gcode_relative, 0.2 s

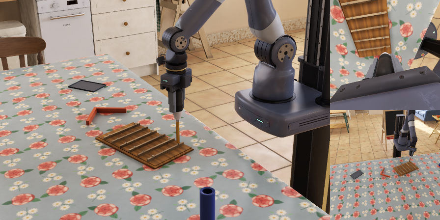R 437 -12 155, 1 0 -100, -90 -45 -1, 36. Base. Camera 1099 1287 773, -39 -83 -40, -90 44 -3

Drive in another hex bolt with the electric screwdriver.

G91 G1 X0.0 Y0.0 Z0.0 A0.0 B0.0 C0.0 S0.0
